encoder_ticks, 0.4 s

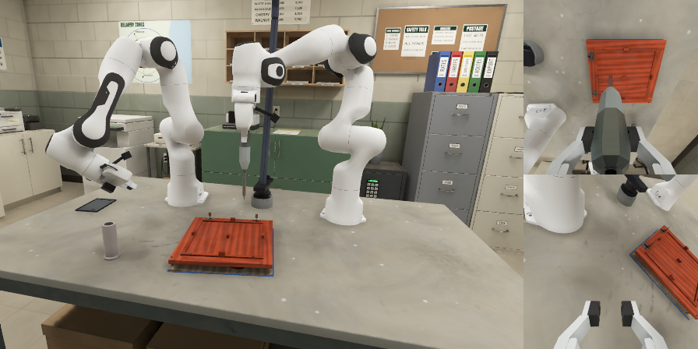R joints -33 7 8 142 20 82 -12, 358 -417 158, -51 62 -60, 53 77 35, 23. L joints 12 -22 35 133 14 65 -41, 349 8 360, 0 -1 -100, 98 17 0, 34. Camera 1290 263 494, -95 -20 -25, -21 98 3
1678,2128,2143,3665,2280,2976,1916,23,2183,1800,2451,3563,2205,2786,1587,34

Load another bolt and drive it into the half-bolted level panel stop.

1622,2052,2075,3775,2160,2799,1740,23,2224,1716,2423,3746,2254,2696,1536,0
